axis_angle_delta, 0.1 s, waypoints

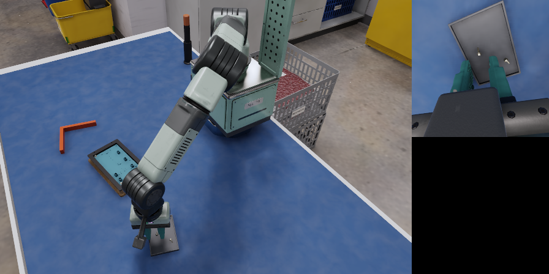R 459 324 799, -4 -7 -100, -89 46 0, 26. Camera 574 795 1602, -37 -62 -69, -86 51 0

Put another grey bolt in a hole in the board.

position: 0.0 0.0 -0.6; gripper: 2.1
